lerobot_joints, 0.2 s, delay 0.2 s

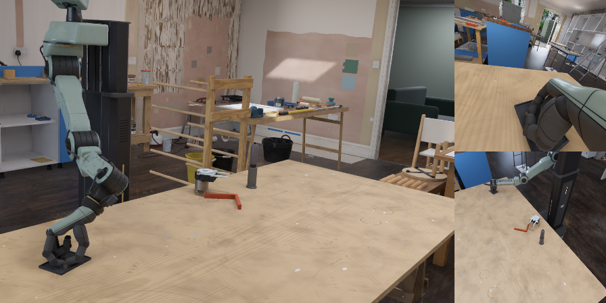R joints -68 51 41 -42 -82 109, 492 648 1, 21 28 -94, 85 -52 4, 0, tips 22 48 128, 25 65 131, 8 53 77, -13 50 69. Torso joints 505. Base. Camera 1176 1715 615, -76 -61 -22, -63 77 7
{"j1.pos": -68.5, "j2.pos": 50.7, "j3.pos": 41.3, "j4.pos": -42.3, "j5.pos": -82.3, "j6.pos": 108.7, "grip.pos": 0, "thumb_x.pos": 22.5, "thumb_y.pos": 47.6, "thumb_z.pos": 128.5, "index_x.pos": 24.8, "index_y.pos": 65.0, "index_z.pos": 131.1, "middle_x.pos": 8.5, "middle_y.pos": 53.3, "middle_z.pos": 76.7, "ring_x.pos": -13.4, "ring_y.pos": 50.1, "ring_z.pos": 68.7, "t1.pos": 504.8, "forward.pos": 0.0, "left.pos": 0.0, "turn_left.pos": 0.0}

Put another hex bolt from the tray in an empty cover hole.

{"j1.pos": -68.5, "j2.pos": 50.3, "j3.pos": 43.2, "j4.pos": -42.1, "j5.pos": -83.5, "j6.pos": 107.7, "grip.pos": 0, "thumb_x.pos": 23.4, "thumb_y.pos": 53.5, "thumb_z.pos": 125.4, "index_x.pos": 25.8, "index_y.pos": 59.2, "index_z.pos": 127.9, "middle_x.pos": 8.4, "middle_y.pos": 53.4, "middle_z.pos": 76.5, "ring_x.pos": -13.4, "ring_y.pos": 51.4, "ring_z.pos": 67.8, "t1.pos": 504.8, "forward.pos": 0.1, "left.pos": 0.0, "turn_left.pos": 0.0}
